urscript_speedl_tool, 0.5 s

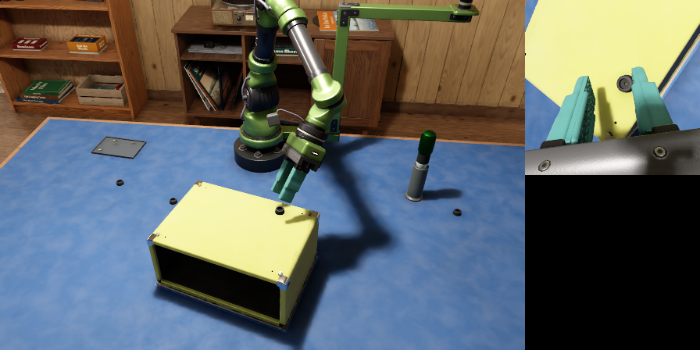R 34 613 737, -44 81 -40, -30 28 91, 37. Camera 814, -1 61 79, 100 1 0

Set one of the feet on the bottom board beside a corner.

speedl(in_tool([0.010, -0.009, -0.001, -0.62, -0.81, 0.58]), a=5)
rq_move(154)
